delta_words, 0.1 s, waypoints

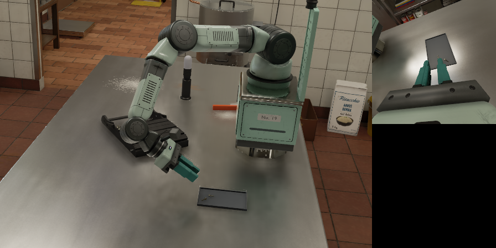R 70 803 1367, 82 57 -7, -15 11 -98, 20. Camera 874, 3 42 91, 100 -6 0

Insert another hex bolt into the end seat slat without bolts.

R right 26 down 32 near 12 tipnear 6 ccw 3 tipright 3
